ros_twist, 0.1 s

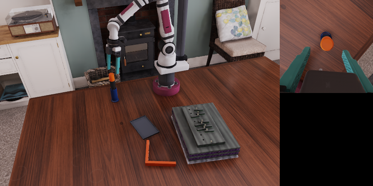R 12 -322 970, 9 -15 -98, -86 -51 0, 65. Camera 1127 -416 1604, -79 17 -59, 25 97 -5

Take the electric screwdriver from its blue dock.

twist: {linear: {x: 0.007, y: -0.019, z: -0.089}, angular: {x: 0.00, y: 0.00, z: 0.00}}
gripper: {position: 0.057}
